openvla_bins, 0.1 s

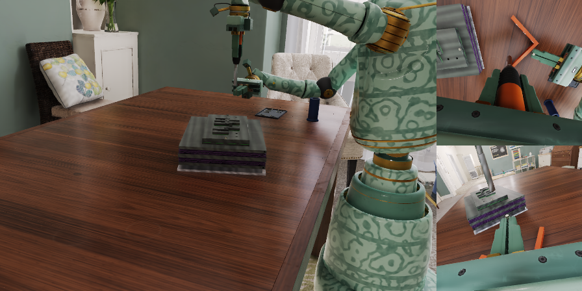R 70 -195 1481, -45 36 -82, -89 -17 42, 2. L 64 -312 1365, -4 95 30, 36 -27 89, 30. Base. Camera 391, 4 -95 -31

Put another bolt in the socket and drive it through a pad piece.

128 128 128 128 128 128 0 130 125 138 128 128 128 0 128 128 128
